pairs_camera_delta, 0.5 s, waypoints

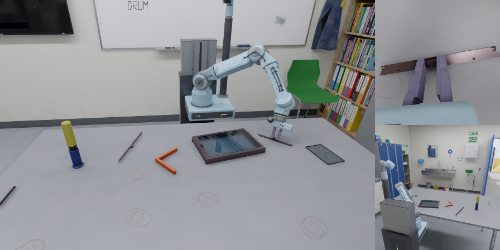R 464 63 1213, -26 96 14, -79 -29 54, 16. Base. Camera 1414, 0 -88 -48

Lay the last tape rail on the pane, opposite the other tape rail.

position x=-16 y=-35 z=-21 rotation rx=+0.0 ry=+6.2 rz=+3.4 grip=-16 | base forward=+0 left=+0 turn_left=+0.0
